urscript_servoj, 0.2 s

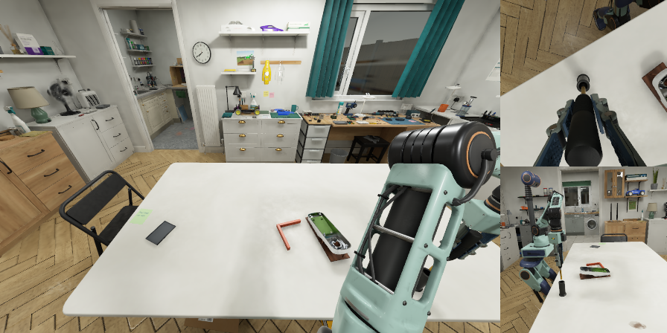R joints 30 41 -49 82 33 70 111, 308 -484 230, 1 0 -100, 24 97 0, 30. Torso joints 328. Base. Head 1 33. Camera 9 136 725, 84 1 -54, 1 -100 0
servoj([0.5216, 0.7243, -0.8526, 1.4316, 0.5715, 1.2302, 1.9443])
rq_move(200)
set_torso([0.328])
set_base([0.000, 0.000, 0.0000])
set_head([0.0149, 0.5744])

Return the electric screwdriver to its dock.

servoj([0.5232, 0.7317, -0.8477, 1.4407, 0.5773, 1.2157, 1.9399])
rq_move(227)
set_base([0.000, 0.000, -0.0001])
set_head([0.0149, 0.5727])
